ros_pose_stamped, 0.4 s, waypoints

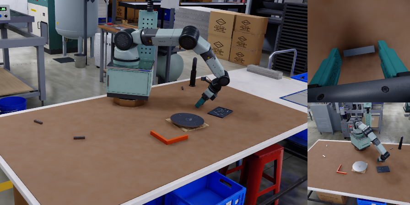R -26 431 19, -21 -50 -84, -92 39 0, 64. Camera 1976 261 739, -94 -5 -35, -8 99 7
pose: {position: {x: -0.0263, y: 0.4306, z: 0.0189}, orientation: {x: 0.530, y: -0.799, z: 0.155, w: 0.237}}
gripper: {position: 0.0643}

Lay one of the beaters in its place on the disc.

pose: {position: {x: -0.0261, y: 0.4301, z: 0.0186}, orientation: {x: 0.529, y: -0.800, z: 0.158, w: 0.236}}
gripper: {position: 0.0243}
